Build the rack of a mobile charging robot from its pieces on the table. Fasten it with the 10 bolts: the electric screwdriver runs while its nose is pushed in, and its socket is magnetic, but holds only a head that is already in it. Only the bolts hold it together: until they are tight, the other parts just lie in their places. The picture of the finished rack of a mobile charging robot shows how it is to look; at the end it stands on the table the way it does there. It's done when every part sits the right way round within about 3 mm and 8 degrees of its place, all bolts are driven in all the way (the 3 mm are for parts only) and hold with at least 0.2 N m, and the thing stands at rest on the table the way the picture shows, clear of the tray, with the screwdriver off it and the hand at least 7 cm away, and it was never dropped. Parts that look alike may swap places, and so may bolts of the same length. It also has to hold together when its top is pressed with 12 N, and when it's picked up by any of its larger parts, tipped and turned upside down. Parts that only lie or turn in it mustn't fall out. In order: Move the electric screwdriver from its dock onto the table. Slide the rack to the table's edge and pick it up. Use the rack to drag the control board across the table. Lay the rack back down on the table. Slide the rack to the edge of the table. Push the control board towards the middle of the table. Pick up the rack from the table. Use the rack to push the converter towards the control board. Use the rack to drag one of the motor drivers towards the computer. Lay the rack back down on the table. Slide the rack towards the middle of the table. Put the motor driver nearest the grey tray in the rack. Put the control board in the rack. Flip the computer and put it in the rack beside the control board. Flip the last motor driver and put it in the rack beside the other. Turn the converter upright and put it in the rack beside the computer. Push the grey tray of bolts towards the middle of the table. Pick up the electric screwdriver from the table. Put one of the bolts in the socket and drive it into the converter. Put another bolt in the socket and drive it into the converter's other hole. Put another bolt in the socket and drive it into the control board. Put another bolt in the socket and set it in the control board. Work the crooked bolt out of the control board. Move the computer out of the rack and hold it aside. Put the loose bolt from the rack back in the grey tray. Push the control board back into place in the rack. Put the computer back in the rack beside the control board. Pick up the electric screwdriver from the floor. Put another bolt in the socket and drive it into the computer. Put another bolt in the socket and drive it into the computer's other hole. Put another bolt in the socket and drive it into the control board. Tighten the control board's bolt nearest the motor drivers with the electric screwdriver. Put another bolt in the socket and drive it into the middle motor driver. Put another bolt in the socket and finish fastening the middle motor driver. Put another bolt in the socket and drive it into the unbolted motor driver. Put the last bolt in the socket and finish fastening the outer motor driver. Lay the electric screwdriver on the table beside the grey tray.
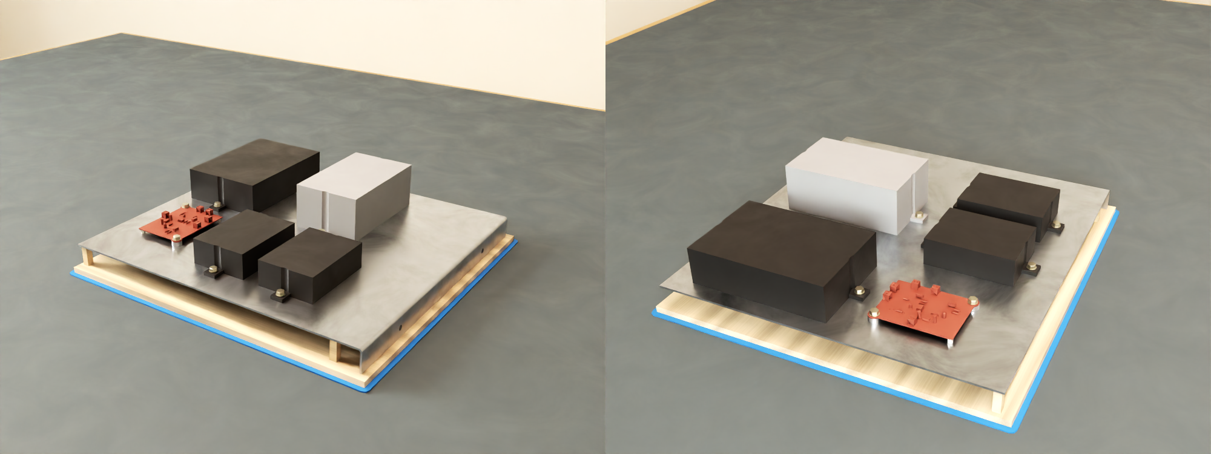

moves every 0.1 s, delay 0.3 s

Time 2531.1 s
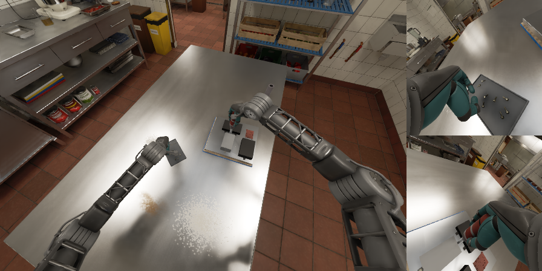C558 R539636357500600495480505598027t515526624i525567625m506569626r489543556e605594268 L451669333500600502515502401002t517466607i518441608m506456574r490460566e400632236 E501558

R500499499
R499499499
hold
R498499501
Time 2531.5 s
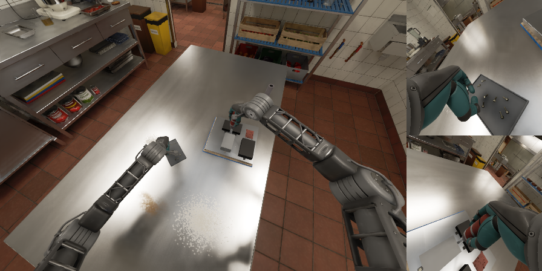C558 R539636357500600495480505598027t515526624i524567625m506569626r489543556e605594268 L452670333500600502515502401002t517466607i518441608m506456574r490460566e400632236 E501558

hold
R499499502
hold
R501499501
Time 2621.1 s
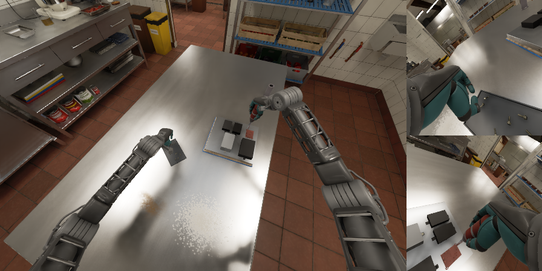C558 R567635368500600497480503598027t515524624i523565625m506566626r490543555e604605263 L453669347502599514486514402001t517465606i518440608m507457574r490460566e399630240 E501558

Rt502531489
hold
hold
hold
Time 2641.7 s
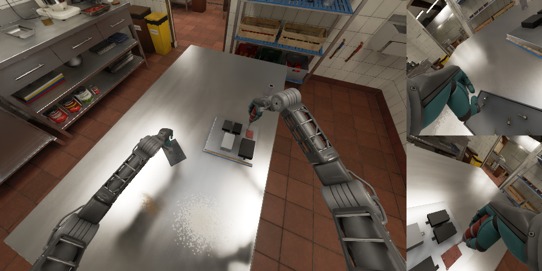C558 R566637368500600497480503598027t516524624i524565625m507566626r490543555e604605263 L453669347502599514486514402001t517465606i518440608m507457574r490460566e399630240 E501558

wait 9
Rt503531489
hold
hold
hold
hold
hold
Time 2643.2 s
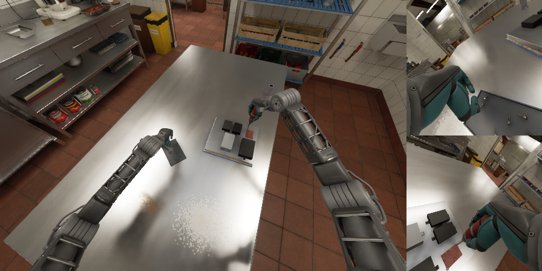C558 R566638368500600497480503598027t516524624i524565625m507566626r490543555e604605263 L453669347502599514486514402001t517465606i518440608m507457574r490460566e399630240 E501558

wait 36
Ri497485495
hold
Rt504532489
hold
hold
hold
Rt502531489
hold
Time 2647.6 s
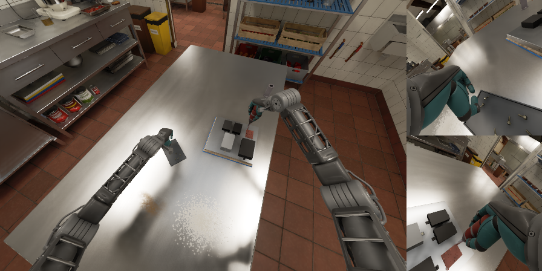C558 R566638368500600497480503598027t517524624i524565625m507566626r490543555e604605263 L453669347502599514486514402001t517465606i518440608m507457574r490460566e399630240 E501558

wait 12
Rt501531489
hold
hold
hold
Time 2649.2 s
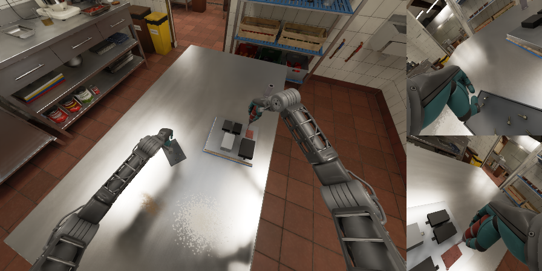C558 R566638368500600497480503598027t516524624i524565625m507566626r490543555e604605263 L453669347502599514486514402001t517465606i518440608m507457574r490460566e399630240 E501558

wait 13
Rt503531489
hold
hold
hold
hold
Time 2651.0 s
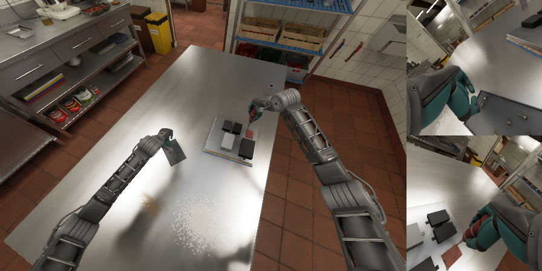C558 R566638368500600497480503598027t516524624i524565625m507566626r490543555e604605263 L453669347502599514486514402001t517465606i518440608m507457574r490460566e399630240 E501558

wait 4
R501499500m499484493
hold
hold
Rt502531489
hold
hold
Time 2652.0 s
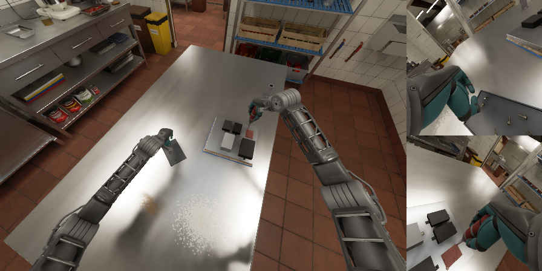C558 R567638368500600497480503598027t516524624i524565625m506566626r490543555e604605263 L453669347502599514486514402001t517465606i518440608m507457574r490460566e399630240 E501558

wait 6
R500500500
R500502500
hold
hold
hold
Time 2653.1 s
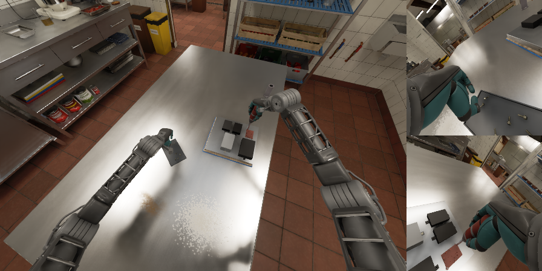C558 R567638368500600497480503598027t516524624i524565625m506566626r490543555e604605263 L453669347502599514486514402001t517465606i518440608m507457574r490460566e399630240 E501558

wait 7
R500503500
R500505500e502499499
R500506500m499485494
hold
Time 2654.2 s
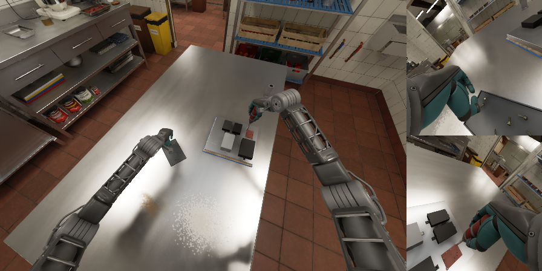C558 R567638368499600497480503598027t516524624i524565625m506566626r490543555e604605263 L453669347502599514486514402001t517465606i518440608m507457574r490460566e399630240 E501558

hold
hold
hold
Rt501531489
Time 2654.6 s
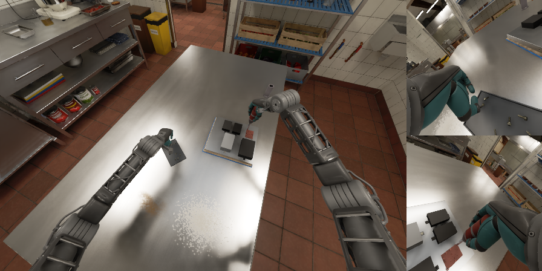C558 R566639368499600497480503598027t516524624i524565625m506566626r490543555e604605263 L453669347502599514486514402001t517465606i518440608m507457574r490460566e399630240 E501558

hold
hold
hold
hold
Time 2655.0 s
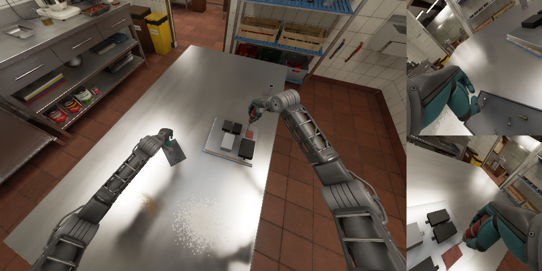C558 R566639368499600497480503598027t515524624i524565625m506566626r490543555e604605263 L453669347502599514486514402001t517465606i518440608m507457574r490460566e399630240 E501558

hold
hold
hold
hold
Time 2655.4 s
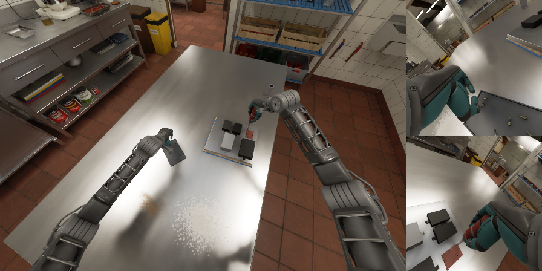C558 R566639368499600497480503598027t515524624i524565625m506566626r490543555e604605263 L453669347502599514486514402001t517465606i518440608m507457574r490460566e399630240 E501558

hold
hold
hold
hold
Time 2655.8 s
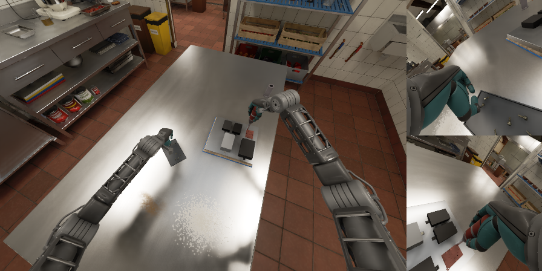C558 R566639368499600497480503598027t515524624i524565625m506566626r490543555e604605263 L453669347502599514486514402001t517465606i518440608m507457574r490460566e399630240 E501558

hold
hold
hold
R501498499
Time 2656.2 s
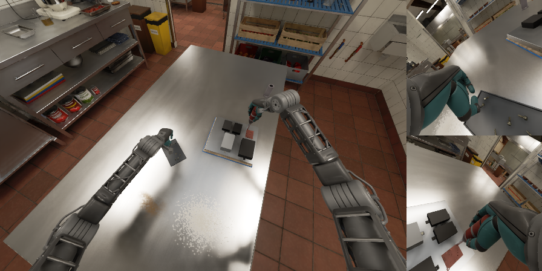C558 R566639368499600497480503598027t515524624i524565625m506566626r490543555e604605263 L453669347502599514486514402001t517465606i518440608m507457574r490460566e399630240 E501558

R501494499
R500492500
R500489501
R500485502
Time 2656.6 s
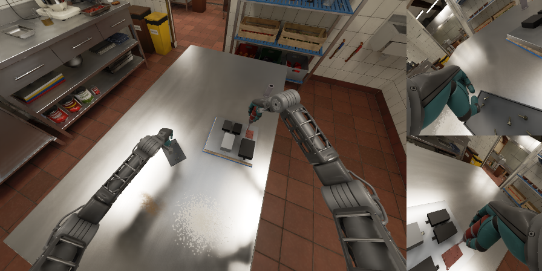C558 R567638368499600496480503598027t515524624i524565625m506566626r490543555e604605263 L453669347502599514486514402001t517465606i518440608m507457574r490460566e399630240 E501558

R501486501
R500483500
R500479500
R500476501
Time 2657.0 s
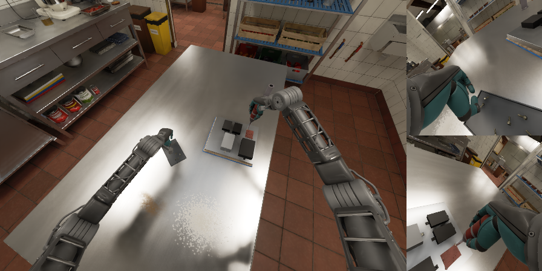C558 R567635368500600497480503598027t515524624i524565625m506566626r490543555e604604263 L453669347502599514486514402001t517465606i518440608m507457574r490460566e399630240 E501558

R500478501
R500487500
hold
hold
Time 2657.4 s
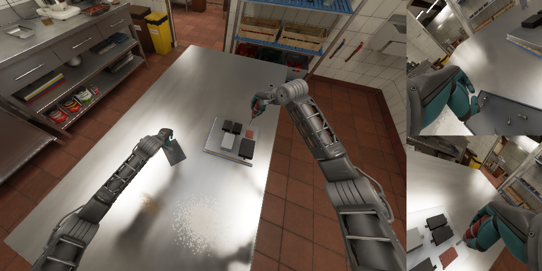C558 R567627368500600497480503598027t515524624i524565625m506566626r490543555e605601265 L453669347502599514486514402001t517465606i518440608m507457574r490460566e399630240 E501558

hold
hold
hold
hold
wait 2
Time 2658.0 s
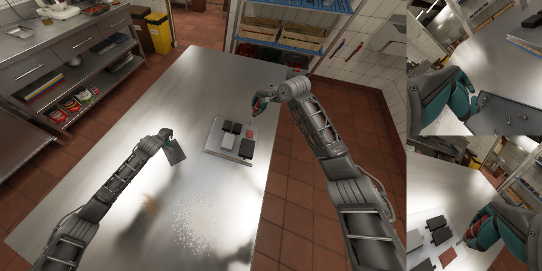C558 R567625368500600497480503598027t515524624i524565625m506566626r490543555e605600265 L453669347502599514486514402001t517465606i518440608m507457574r490460566e399630240 E501558

hold
hold
hold
hold
hold
hold
hold
hold
hold
hold
hold
hold
hold
hold
hold
hold
hold
hold
hold
hold
hold
hold
hold
hold
hold
hold
hold
hold
hold
hold
hold
hold
hold
Rt503531489
hold
hold
hold
hold
hold
Rt502531489
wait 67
Ri497484495
hold
hold
hold
hold
hold
